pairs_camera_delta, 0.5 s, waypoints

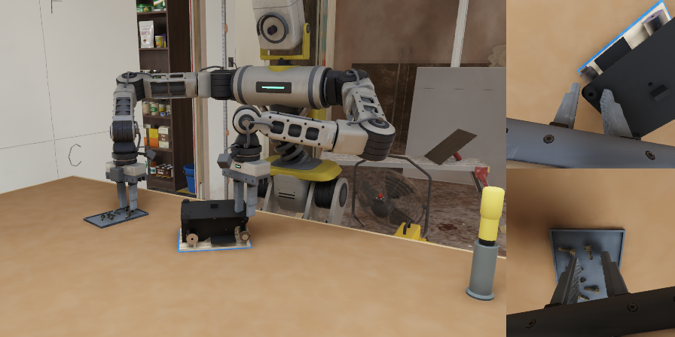R -356 102 1239, 0 97 23, 88 11 -46, 28. L -19 94 1012, -2 97 26, -71 -20 68, 28. Base. Camera 418, 0 -97 -23

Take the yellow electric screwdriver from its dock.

L: position x=+36 y=-45 z=-30 rotation rx=-0.6 ry=+1.1 rz=+1.8 grip=+28 | base forward=+0 left=+0 turn_left=+0.0
